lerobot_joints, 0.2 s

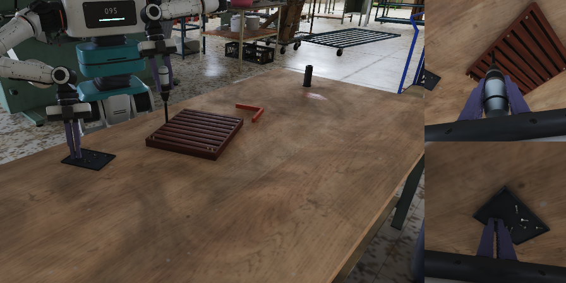R joints 61 52 -81 109 -136 74 -104, 515 -264 22, 41 -10 -91, 24 97 0, 6. L joints 99 30 -96 115 -103 84 -93, 461 85 182, 34 0 -94, -1 100 0, 37. Torso joints 339. Base. Camera 1524 -322 559, -77 44 -47, 49 87 0
{"right_j1.pos": 60.6, "right_j2.pos": 52.3, "right_j3.pos": -81.2, "right_j4.pos": 108.8, "right_j5.pos": -136.1, "right_j6.pos": 74.4, "right_j7.pos": -104.4, "right_grip.pos": 5, "left_j1.pos": 99.4, "left_j2.pos": 30.2, "left_j3.pos": -96.1, "left_j4.pos": 115.3, "left_j5.pos": -103.3, "left_j6.pos": 83.7, "left_j7.pos": -93.3, "left_grip.pos": 29, "t1.pos": 338.8, "forward.pos": 0.0, "left.pos": 0.0, "turn_left.pos": 0.0}

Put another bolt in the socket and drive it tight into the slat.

{"right_j1.pos": 60.3, "right_j2.pos": 52.6, "right_j3.pos": -81.3, "right_j4.pos": 109.8, "right_j5.pos": -136.5, "right_j6.pos": 74.7, "right_j7.pos": -103.7, "right_grip.pos": 0, "left_j1.pos": 99.0, "left_j2.pos": 30.2, "left_j3.pos": -96.5, "left_j4.pos": 115.3, "left_j5.pos": -103.6, "left_j6.pos": 83.4, "left_j7.pos": -93.4, "left_grip.pos": 0, "t1.pos": 338.5, "forward.pos": 0.0, "left.pos": 0.0, "turn_left.pos": 0.0}
